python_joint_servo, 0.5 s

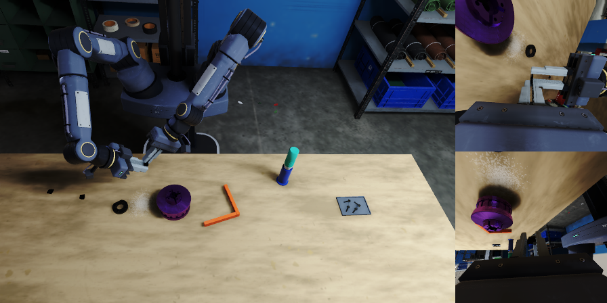R joints -1 51 -5 73 25 77 55, 517 -92 136, -30 64 -71, -91 -42 0, 18. L joints -11 43 12 106 41 11 1, 495 -76 147, 29 -65 -70, 29 -64 71, 5. Torso joints 480. Base. Camera 1146 89 987, -63 10 -77, 6 99 8
right.servo_j([-0.012, 0.898, -0.094, 1.273, 0.433, 1.346, 0.955])
right.gripper.move(0.018)
left.servo_j([-0.197, 0.743, 0.204, 1.847, 0.710, 0.196, 0.012])
left.gripper.move(0.005)
torso.move(0.480)
base.move(0.000, 0.000, 0.000)

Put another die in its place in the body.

right.servo_j([-0.011, 0.898, -0.094, 1.272, 0.433, 1.348, 0.955])
right.gripper.move(0.032)
left.gripper.move(0.000)
